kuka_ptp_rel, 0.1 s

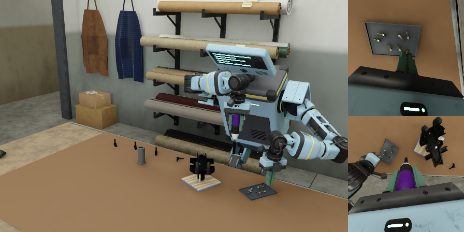R joints 138 -5 -83 68 -77 100 -120, 491 92 294, 2 1 -100, 26 -97 0, 35. L joints 80 52 -53 117 72 -100 104, 453 259 54, 1 -6 -100, -75 66 -5, 4. Torso joints 361. Base. Camera 1859 638 822, -80 -51 -31, -54 84 2

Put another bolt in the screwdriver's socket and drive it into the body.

R: PTP_REL {A1 0.01, A2 0.03, A3 0.01, A4 0.07, A5 0.01, A6 0.00, A7 0.04}
R: GRIP(0.2)
L: PTP_REL {A1 -1.92, A2 0.17, A3 2.73, A4 0.40, A5 2.13, A6 3.54, A7 4.94}
L: GRIP(0.0)
